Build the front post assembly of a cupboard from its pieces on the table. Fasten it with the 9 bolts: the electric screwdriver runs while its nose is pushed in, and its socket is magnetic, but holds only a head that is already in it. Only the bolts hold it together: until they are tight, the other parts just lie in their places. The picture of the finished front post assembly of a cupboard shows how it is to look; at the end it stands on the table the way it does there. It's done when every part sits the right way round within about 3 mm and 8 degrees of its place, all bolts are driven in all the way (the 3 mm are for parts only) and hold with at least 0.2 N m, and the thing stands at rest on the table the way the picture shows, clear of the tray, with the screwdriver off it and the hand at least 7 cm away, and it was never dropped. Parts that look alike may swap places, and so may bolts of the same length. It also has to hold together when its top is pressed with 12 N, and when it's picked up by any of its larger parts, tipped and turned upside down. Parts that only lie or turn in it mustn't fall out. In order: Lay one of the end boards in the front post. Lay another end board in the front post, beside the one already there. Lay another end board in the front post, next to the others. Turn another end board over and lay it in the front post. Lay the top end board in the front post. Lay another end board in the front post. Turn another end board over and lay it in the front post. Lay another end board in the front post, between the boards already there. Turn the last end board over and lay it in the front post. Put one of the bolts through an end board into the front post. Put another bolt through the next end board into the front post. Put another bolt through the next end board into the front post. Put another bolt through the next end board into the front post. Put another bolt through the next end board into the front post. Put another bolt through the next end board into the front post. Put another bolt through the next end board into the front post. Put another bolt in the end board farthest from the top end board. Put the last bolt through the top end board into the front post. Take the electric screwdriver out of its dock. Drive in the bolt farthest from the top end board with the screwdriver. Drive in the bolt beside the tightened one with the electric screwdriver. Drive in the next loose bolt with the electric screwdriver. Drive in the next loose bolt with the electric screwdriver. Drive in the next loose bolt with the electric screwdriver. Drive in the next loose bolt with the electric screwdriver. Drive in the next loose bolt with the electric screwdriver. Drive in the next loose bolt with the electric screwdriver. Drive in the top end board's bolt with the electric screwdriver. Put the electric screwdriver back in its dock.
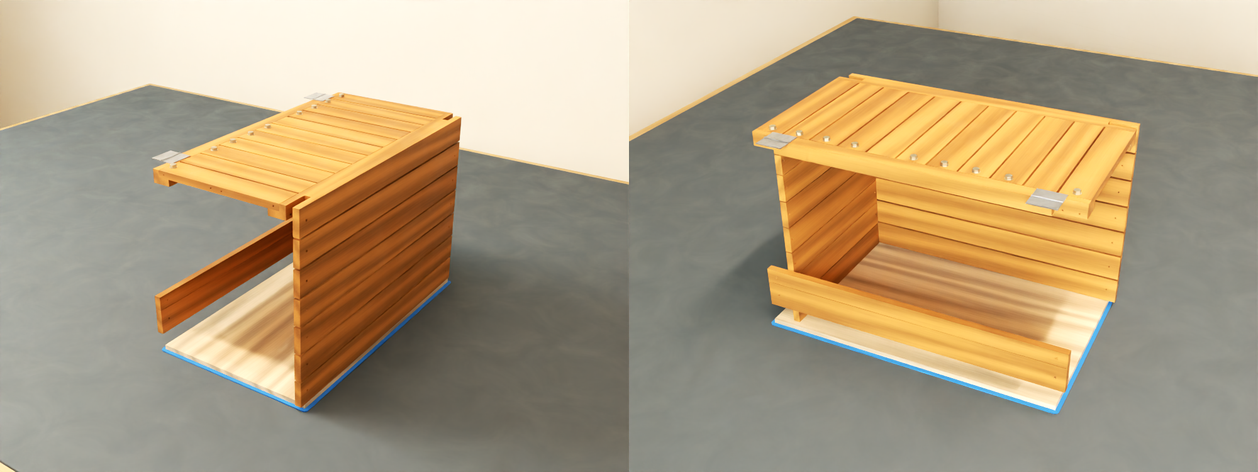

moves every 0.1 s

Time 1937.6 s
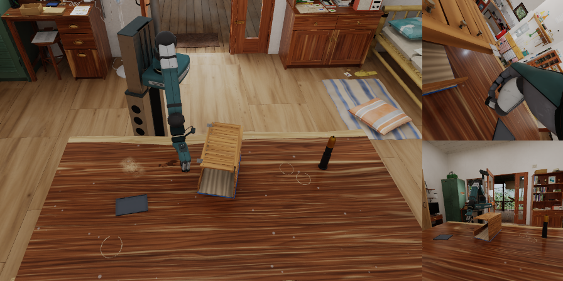C544 R470787497491598485534488407000t518540606i519552608m507543571e450674592

R493549500505509494500
R494546501505509494500
R493542502504508495500
R493537502503506496500
R495530502502505497500
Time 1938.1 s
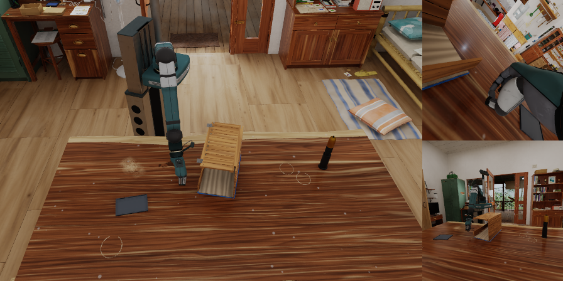C544 R467810498499600493519494402000t518540606i519552608m507543571e449689583

R496522501502504498500
R498514500
R499510500
R499508501500501500500
R499507500
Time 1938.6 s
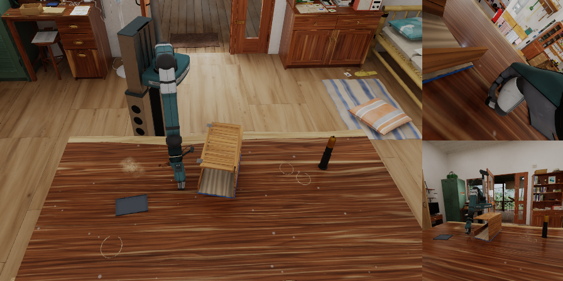C544 R466817498501600495516495401000t518540606i519552608m507543571e449695581

R499507500
R500508500
R500508500
R500506500
hold
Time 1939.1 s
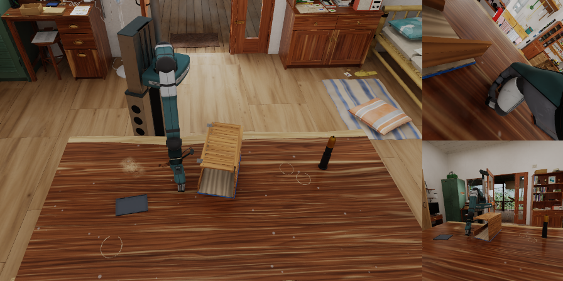C544 R466821498501600495516495401000t518540606i519552608m507543571e449698580

hold
R500500500500500500500
hold
hold
hold
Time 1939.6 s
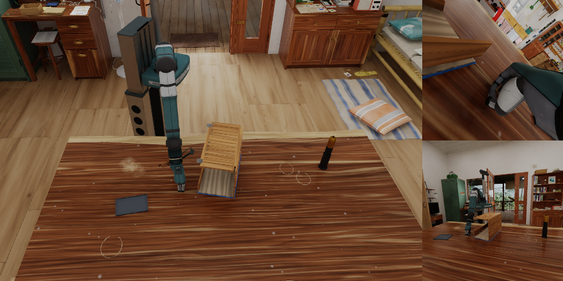C544 R466821498501600495516495401000t518540606i519552608m507543571e449699580

Ri500499500
Ri500499500
Rt500499500i500501500
Rt500496500i500504500
Rt500495500i499505500
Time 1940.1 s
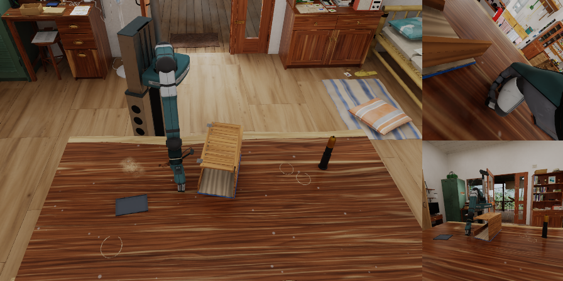C544 R466821498501600495516495401000t518537607i519555608m507543572e449699580

Rt500498500i499505500m500500501
Rm500500502
hold
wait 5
R500497500m499500501
R500493500
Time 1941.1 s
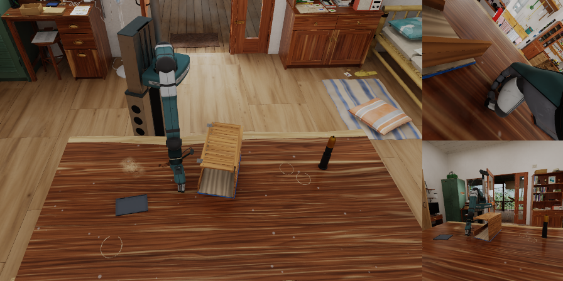C544 R466820498501600495516495401000t518536607i518558608m506543574e449698580

R501489500
R501488500
R501493501
R500497500
hold
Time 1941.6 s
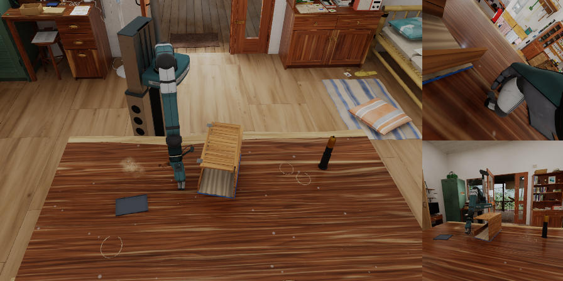C544 R466816498501600495516495401000t518536607i518559608m506543574e449695581

hold
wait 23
R498498500499502499500
R496496500498503497500t500499500i500499500
R494494500497505496500t500500499
R492494500496505496500t500500499
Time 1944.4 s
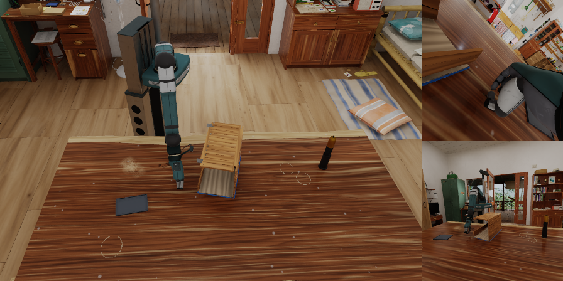C544 R465815498504600492511492401000t518536606i518558608m506543574e448694581

R492494500496505496500t500501500
R494495500497504497500t500500501
R496497500
hold
hold
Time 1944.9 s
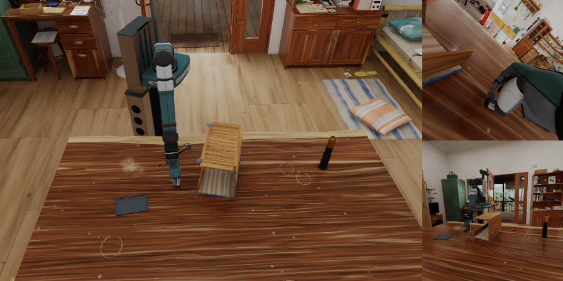C544 R462813498507599487505487401000t518536607i518558608m506543574e446692582

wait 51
R504503500500499501500
R510508501500496502500
R511511502500496502500
R508511502499497502500
R504510501
